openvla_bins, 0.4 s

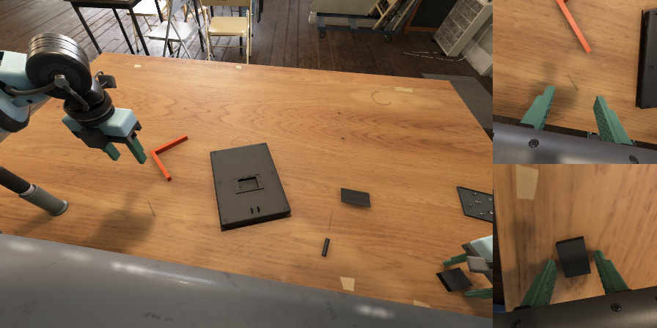R 479 252 464, 0 59 81, -22 -79 58, 52. L -267 -18 470, 0 59 81, 99 12 -9, 54. Base. Head 9 54. Camera 553, 0 -59 -81

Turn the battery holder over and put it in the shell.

128 133 133 128 128 128 120 128 128 128 128 128 128 126 128 128 128 128 128
